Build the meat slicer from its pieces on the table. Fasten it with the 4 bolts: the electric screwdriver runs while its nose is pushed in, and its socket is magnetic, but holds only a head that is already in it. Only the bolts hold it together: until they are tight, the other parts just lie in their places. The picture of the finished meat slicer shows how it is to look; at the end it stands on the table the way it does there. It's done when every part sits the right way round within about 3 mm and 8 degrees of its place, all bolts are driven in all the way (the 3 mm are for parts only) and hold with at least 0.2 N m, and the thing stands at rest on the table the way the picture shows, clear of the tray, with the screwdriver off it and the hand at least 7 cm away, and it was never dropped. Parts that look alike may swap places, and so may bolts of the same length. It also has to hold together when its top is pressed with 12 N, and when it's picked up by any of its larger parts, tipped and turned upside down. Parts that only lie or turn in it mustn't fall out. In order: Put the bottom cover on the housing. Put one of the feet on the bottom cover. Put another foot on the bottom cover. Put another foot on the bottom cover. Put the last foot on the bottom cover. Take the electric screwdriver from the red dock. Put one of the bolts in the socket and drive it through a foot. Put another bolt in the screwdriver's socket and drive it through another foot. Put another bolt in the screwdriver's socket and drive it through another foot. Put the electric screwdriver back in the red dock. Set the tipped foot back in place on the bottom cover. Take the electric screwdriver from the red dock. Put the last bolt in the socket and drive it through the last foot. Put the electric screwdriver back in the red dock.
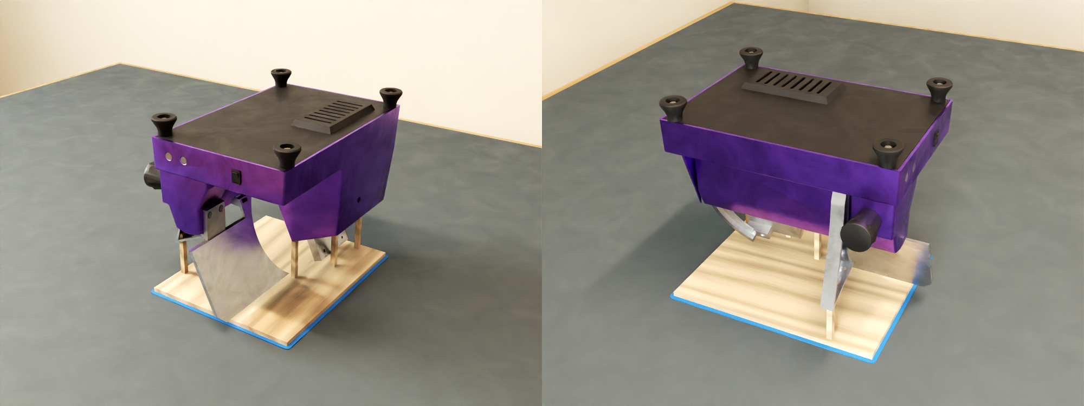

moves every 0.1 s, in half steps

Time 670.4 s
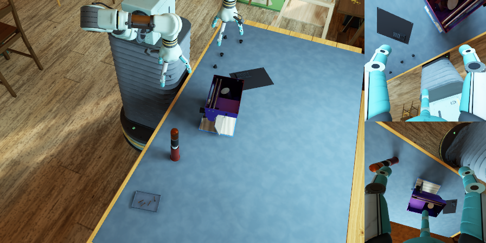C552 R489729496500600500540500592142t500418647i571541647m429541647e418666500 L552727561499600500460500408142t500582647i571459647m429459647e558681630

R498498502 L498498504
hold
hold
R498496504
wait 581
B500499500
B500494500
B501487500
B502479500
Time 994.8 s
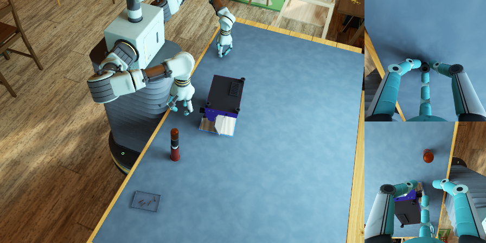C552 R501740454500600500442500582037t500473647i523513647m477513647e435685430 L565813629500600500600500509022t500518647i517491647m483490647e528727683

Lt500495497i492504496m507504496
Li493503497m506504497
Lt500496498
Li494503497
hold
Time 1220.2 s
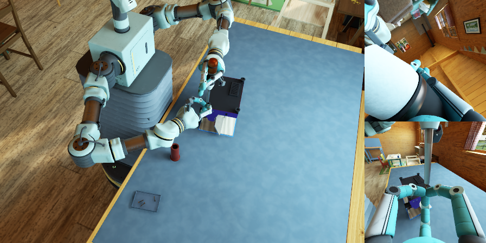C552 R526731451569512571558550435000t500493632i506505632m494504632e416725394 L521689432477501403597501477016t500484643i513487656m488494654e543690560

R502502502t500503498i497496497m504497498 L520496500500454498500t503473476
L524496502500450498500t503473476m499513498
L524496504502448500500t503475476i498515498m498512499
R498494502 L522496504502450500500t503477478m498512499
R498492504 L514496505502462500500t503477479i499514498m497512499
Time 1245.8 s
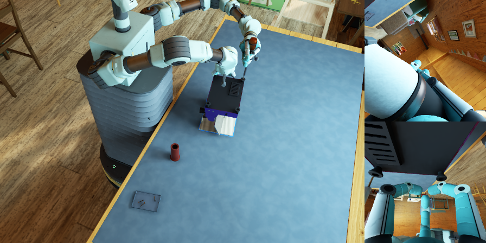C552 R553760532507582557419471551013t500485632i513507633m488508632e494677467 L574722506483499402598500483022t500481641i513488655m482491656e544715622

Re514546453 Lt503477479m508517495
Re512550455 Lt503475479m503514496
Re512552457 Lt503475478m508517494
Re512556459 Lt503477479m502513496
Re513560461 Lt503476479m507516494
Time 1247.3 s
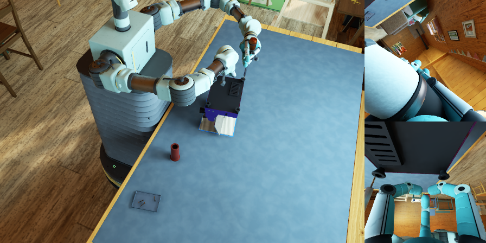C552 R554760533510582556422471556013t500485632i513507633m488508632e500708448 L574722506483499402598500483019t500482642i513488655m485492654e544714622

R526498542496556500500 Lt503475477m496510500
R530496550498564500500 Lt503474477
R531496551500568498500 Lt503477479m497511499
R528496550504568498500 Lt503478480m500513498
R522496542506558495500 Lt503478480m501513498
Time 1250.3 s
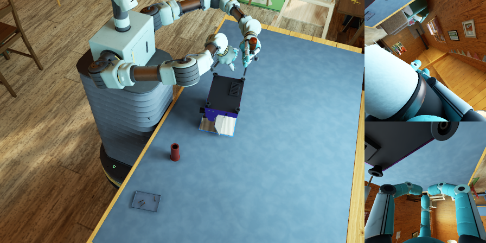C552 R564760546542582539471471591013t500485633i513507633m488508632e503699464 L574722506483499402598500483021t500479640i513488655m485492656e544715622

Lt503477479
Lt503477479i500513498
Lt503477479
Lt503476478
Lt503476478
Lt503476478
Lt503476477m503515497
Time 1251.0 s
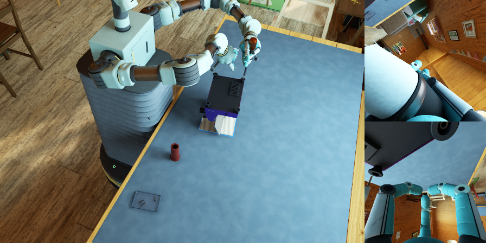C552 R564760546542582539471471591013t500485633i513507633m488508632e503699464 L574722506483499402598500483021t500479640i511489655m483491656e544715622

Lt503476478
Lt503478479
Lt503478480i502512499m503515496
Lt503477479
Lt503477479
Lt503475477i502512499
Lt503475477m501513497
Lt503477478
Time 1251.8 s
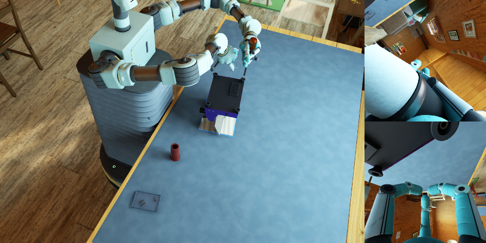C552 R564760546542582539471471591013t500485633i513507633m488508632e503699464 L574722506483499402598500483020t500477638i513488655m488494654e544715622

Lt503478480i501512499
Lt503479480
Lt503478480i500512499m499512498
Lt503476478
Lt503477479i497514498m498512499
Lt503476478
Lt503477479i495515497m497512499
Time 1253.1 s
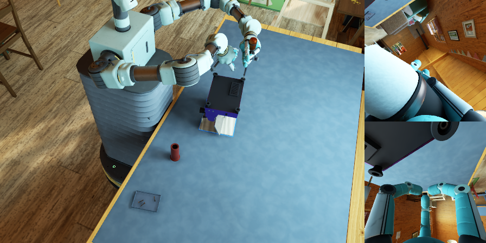C552 R564760546542582539471471591013t500485633i513507633m488508632e503699464 L574722506483499402598500483023t500478639i512488655m482491656e544715622

Lt503478479i499513498
Lt503477479m502514497
Lt503478479
Lt503479480m502514497
Lt503478480
Lt503480481i500512498
Lt503479481
Lt503479481
Lt503479481
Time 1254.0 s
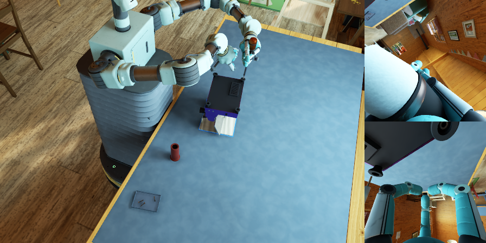C552 R564760546542582539471471591013t500485633i513507633m488508632e503699464 L574722506483499402598500483018t500481641i511489654m485492655e544715622

Lt503476479
Lt503477479
Lt503477480
Lt503478480
Lt503477479i502511499
Lt503476478
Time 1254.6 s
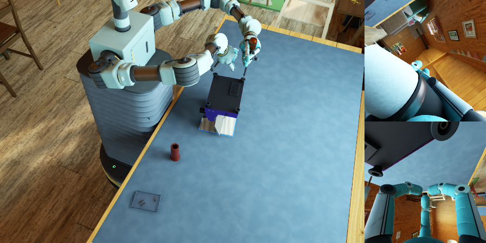C552 R564760546542582539471471591013t500485633i513507633m488508632e503699464 L574722506483499402598500483018t500480641i511489654m485492655e544715622

Lt503478480
Lt503479481
Lt503480481i503510500m499512498
Lt503479481
Lt503479481i503510500
Lt503480482i502511499
Lt503480482
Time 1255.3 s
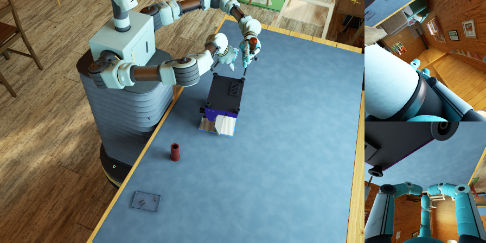C552 R564760546542582539471471591013t500485633i513507633m488508632e503699464 L574722506483499402598500483023t500478639i515487656m485493655e544715622

Lt503480482i501512499m499512499
Lt503479482i500512499
Lt503480482m500512498
Lt503478481m500512498
Lt503477480i496514497m503514497
Lt503478480m505515497
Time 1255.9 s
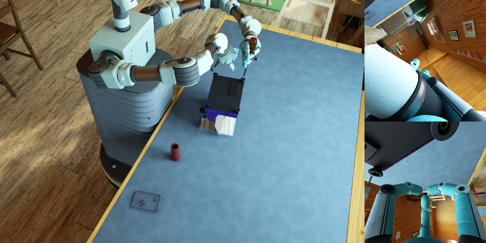C552 R564760546542582539471471591013t500485633i513507633m488508632e503699464 L574722506483499402598500483026t500480641i516486656m480490657e544715622

Lt503478480i497514497
Lt503480482
Lt503481483i500512499m504514496
Lt503481483i500511499
L496500500t503481483i501511499m506515496
L494506505t503480483m504514496
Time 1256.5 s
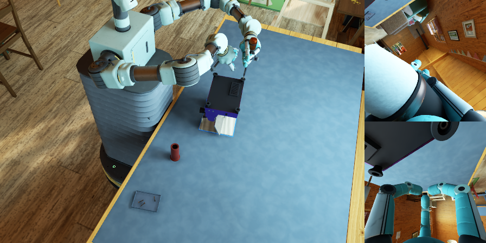C552 R564760546542582539471471591013t500485633i513507633m488508632e503699464 L574723506483499402598500483023t500479639i513488655m482491656e544715622

L494510505t503481483m506515495
L494508505t503479482m504514496
L494506501t503478481m505515495
L496504500t503480483m503514495
L496504498t503479482m503513495
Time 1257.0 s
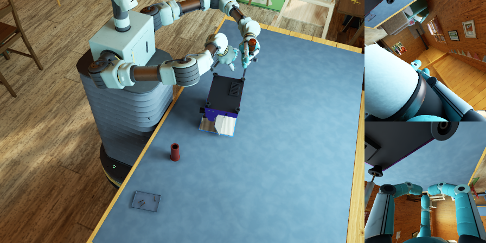C552 R564760546542582539471471591013t500485633i513507633m488508632e503699464 L574725507483499402598500483019t500479640i513488655m487494654e544716623

L496504498t503480483m501512495
L496504496t503479482m498510498
L493506495502500498500t503478481m495509499
L491506493t503478481i499511498m493508501
L492504495t503479482m493508501
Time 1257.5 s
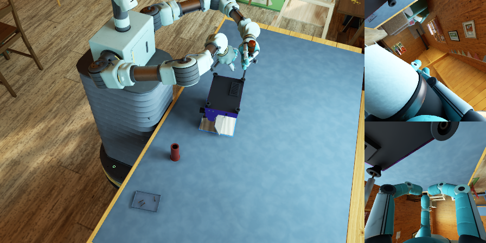C552 R564760546542582539471471591013t500485633i513507633m488508632e503699464 L573727506483499402598500483017t500479640i512488655m489495652e544717623

L493502495502500498500t503480483m493507501
Lt503480482
Lt503478481
Lt503478481m496509500
L496496500t503480483
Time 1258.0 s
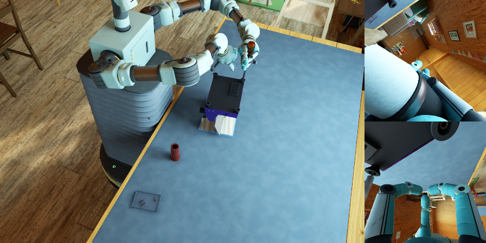C552 R564760546542582539471471591013t500485633i513507633m488508632e503699464 L573728506483499402598499483020t500478639i511489654m485492655e544718622

L494496501t503480483
L492496501t503479482m499511499
L492496497t503477481i501509500m501512498
L493496495t503476480i502509500
L495496492t503477480i502509500m502512498
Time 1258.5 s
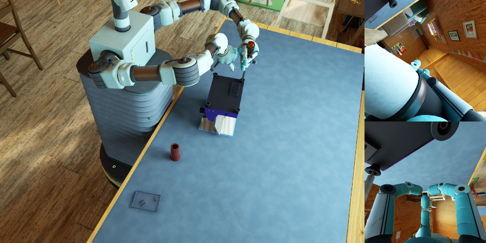C552 R564760546542582539471471591013t500485633i513507633m488508632e503699464 L573728506483499402598499483022t500481642i514486656m484492655e544718623

L497496494t503476479i500511499
L498496498t503478480
Lt503479481i497513498m502512498
L496496502t503479482
Lt503480483i498513498
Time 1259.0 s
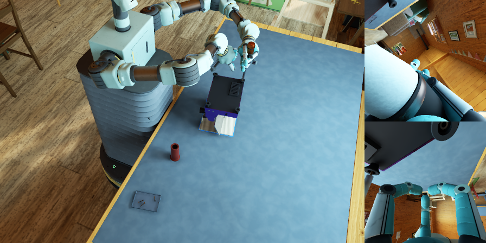C552 R564760546542582539471471591013t500485633i513507633m488508632e503699464 L573728505483499402598499483024t500480640i515486656m482491656e544718622

Lt503479481m504513497
Lt503475479
Lt503475479i499512498
Lt503478481i499512498m503512497
Lt503479481i500512498
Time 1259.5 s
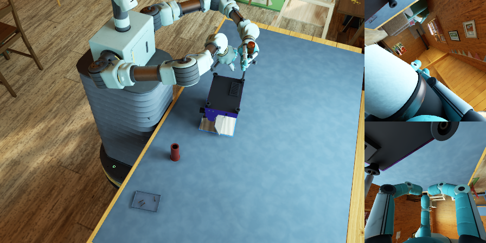C552 R564760546542582539471471591013t500485633i513507633m488508632e503699464 L573728506483499402598499483019t500482642i512488655m485492655e544718622

Lt503476479
Lt503476479m500511498
Lt503478480m500511498
Lt503478480
Lt503479481
Lt503479482i503511500
L498496500t503480482
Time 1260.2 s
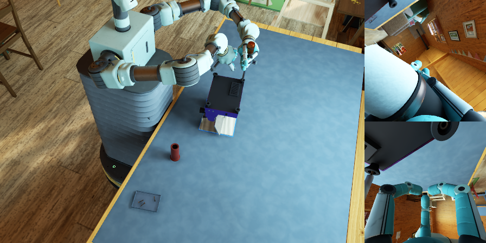C552 R564760546542582539471471591013t500485633i513507633m488508632e503699464 L573728506483499402598499483019t500479640i512488655m487493655e544718622

L500498504t503478481
L503502508t503477480
L501508506t503477479i500512499
L498512502t503475478m499511498
L496514498t503476479i501512499
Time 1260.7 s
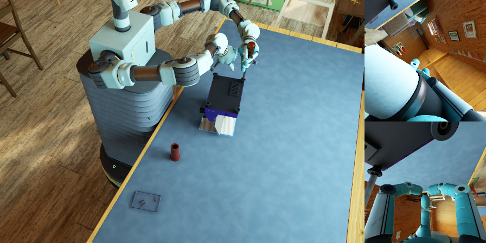C552 R564760546542582539471471591013t500485633i513507633m488508632e503699464 L573729507483499402598499483024t500478638i517485657m487493655e544719623

L498516496t503479481i499513498
L498514496t503479481i498514498m500511498
L497508494t503479481i496515497
L497504494t503478480i495516497
L497504494t503477479m500511499
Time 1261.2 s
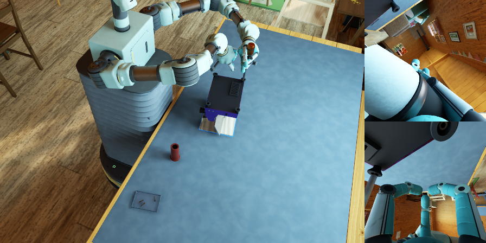C552 R563760546542582539471471591013t500485633i513507633m488508632e503699464 L573730506483501402598499483022t500479640i515486656m487493654e544719622

L499506494t503478480i498514497
Lt503480482i496515496m499511499
L498506498t503480482i498514496m500511499
L496504500t503480482i496515496
L494506501t503479482i499513496m500511498
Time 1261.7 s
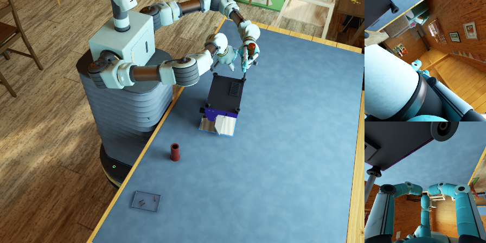C552 R563760546542582539471471591013t500485633i513507633m488508632e503699464 L574730506483501402598498483023t500479640i510489654m480489657e544718622

L492506501t503480482i500512496m502513498
Lt503478481i503510498m504515497
L492506497t503477480i505508499
Lt503479481i507506501m503514497
L493504493t503478481i508506502m502514497
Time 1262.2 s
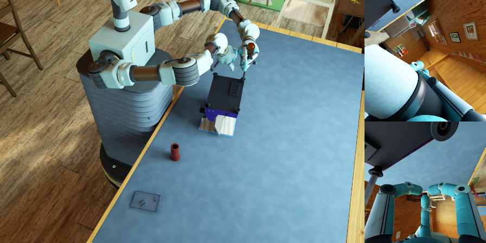C552 R563760546542582539471471591013t500485633i513507633m488508632e503699464 L573730506483502402598499483019t500479639i509492652m484491656e544718622

L495506492t503479482i508505502m503515497
L497506494t503479482
L498506496t503477480i502508500
L498504496t503475479i504507501
L496504498t503476479m502515497
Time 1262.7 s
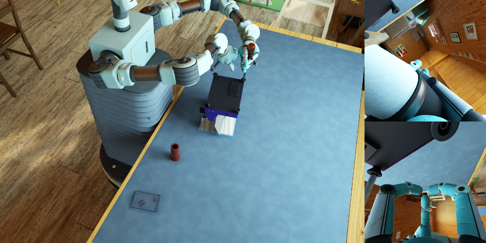C552 R564760546542582539471471591013t500485633i513507633m488508632e503699464 L574730506483502402598498483020t500480641i512489654m485491656e544718622

Lt503478480i501508500
Lt503479481i498510499
L494506499t503480482i498510499
Lt503480482i498510498m501515497
Lt503480482
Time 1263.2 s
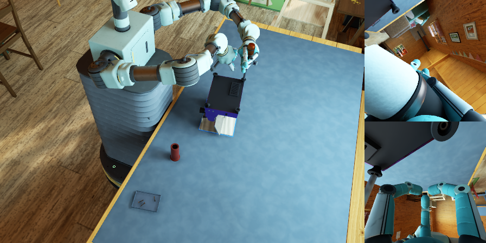C552 R563760546542582539471471591013t500485633i513507633m488508632e503699464 L573730506483502402598498483022t500478639i514487656m485492655e544718622

Lt503480482
L496506496t503480482
Lt503480482i499510499
Lt503481483m500513497
Lt503481483i500509499
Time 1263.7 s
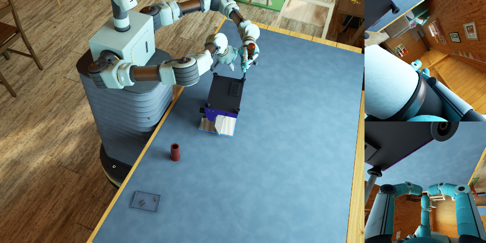C552 R563760546542582539471471591013t500485633i513507633m488508632e503699464 L574730506483502402598498483020t500478639i512488655m486493655e544718622

Lt503481484i500509499
Lt503482484i501509499m500513497
Lt503480483m501513497
Lt503478481
Lt503479482
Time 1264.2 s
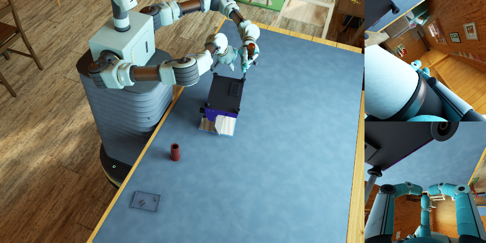C552 R563760546542582539471471591013t500485633i513507633m488508632e503699464 L574730506483502402598498483017t500481641i512488655m488495654e544718622

Lt503478481m499512498
Lt503479482
Lt503479481m499511499
Lt503478481i502510500m499511499
Lt503479482m499511499
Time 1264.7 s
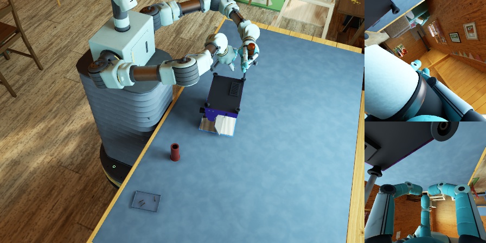C552 R563760546542582539471471591013t500485633i513507633m488508632e503699464 L574730506483502402598498483022t500478639i513487656m486493655e544718622

Lt503481483m497511499
Lt503479482i501511499m498511499
Lt503478481m500512498
Lt503479482i499512499
Lt503479482
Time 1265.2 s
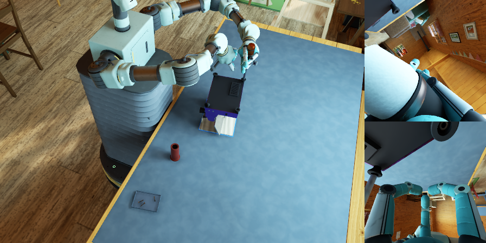C552 R563760546542582539471471591013t500485633i513507633m488508632e503699464 L574730506483502402598498483025t500480641i516485657m482491656e544718622

L494506499t503479482i499512498m501512498
Lt503477480i498513498m502513498e493656493
Re500502502 Lt503477480i498513498
L500506500t503478481i497513497m502512498
Lt503480483m502513498
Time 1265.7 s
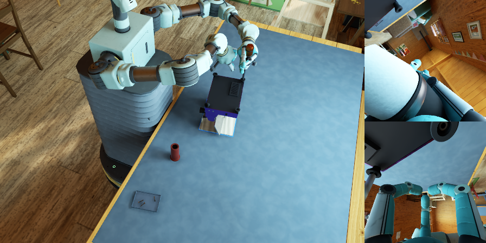C552 R563760546542582539471471591013t500485633i513507633m488508632e503699464 L572730505480503402598498480025t500478639i513489655m480489657e544730622

Lt503480483i497511498m504514497
Lt503477480i500509499m504515497
Lt503476480
Lt503476480i499510499m503514497
Lt503477480
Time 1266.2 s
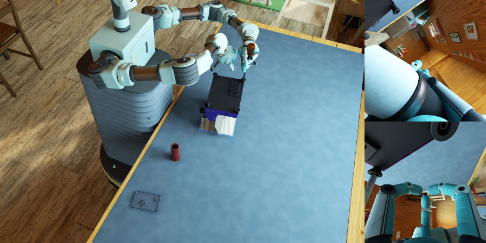C552 R563760546542582539471471591013t500485633i513507633m488508632e503698464 L573730506483502402598498483020t500480641i511489655m483491656e544735622

Lt503477480i500510499m503514496
Lt503476479m503514496
Lt503476479i499511498
Lt503476479
Lt503477479m499512498
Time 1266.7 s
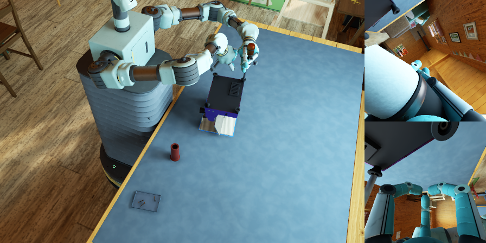C552 R563760546542582539471471591013t500485633i513507633m488508632e503698464 L573730506483502402598498483017t500479640i511488655m489494654e544735622

Lt503478480i501510499m498511499
Lt503478480i501510499
Lt503480482m498512499
Lt503480482i501510499m499512498
L496504498t503479481
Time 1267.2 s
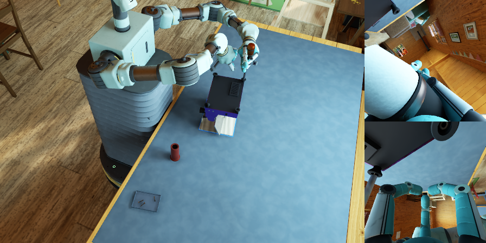C552 R563760546542582539471471591013t500485633i513507633m488508632e503698464 L573730506483502402598498483020t500479639i511488655m486492655e544735622

Lt503479481i502510499m500513498
L494506501t503479481i502510500
Lt503479482
L492504499t503480482i502510499m500513498
L492504497t503478481i502510499
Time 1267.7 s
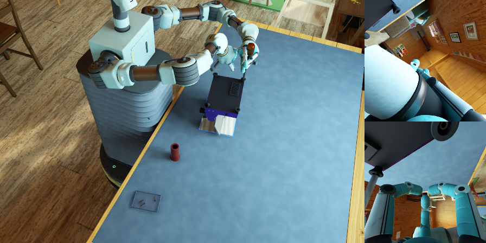C552 R563760546542582539471471591013t500485633i513507633m488508632e503698464 L573730506483502402598498483022t500482642i515486656m484491656e543735622

Lt503476480
L493506495t503478480i500512499
L493506493t503476479i499512498
L495506492t503476479i498513498
L497504492t503479481m502514497
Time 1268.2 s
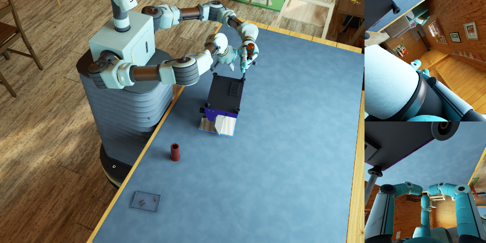C552 R563760546542582539471471591013t500485633i513507633m488508632e503698464 L573731506483502402598498483023t500478639i513488655m483491656e543735622

L499504494t503480482i500511499
L500504496t503480482m502514497
L498504498t503480482m501514497
L496504498t503480482
L494504499t503480483
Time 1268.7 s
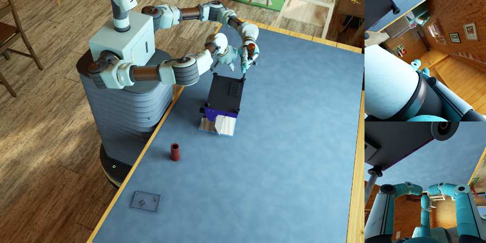C552 R563760546542582539471471591013t500485633i513507633m488508632e503698464 L573731506483502402598499483021t500478639i514487656m487493655e544735622

Lt503481483
Lt503479482
Lt503477480i498512498m499512498
Lt503478481
L496506496t503477480
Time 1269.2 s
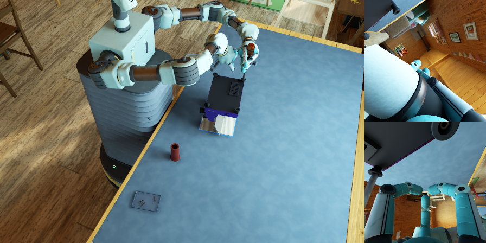C552 R563760546542582539471471591013t500485633i513507633m488508632e503698464 L573731506483502402598499483019t500480640i512488655m486493655e543735622

Lt503478481m498512498
L496504496t503478481
Lt503478481
L494504497t503477480m499512498
Lt503476479i500511498
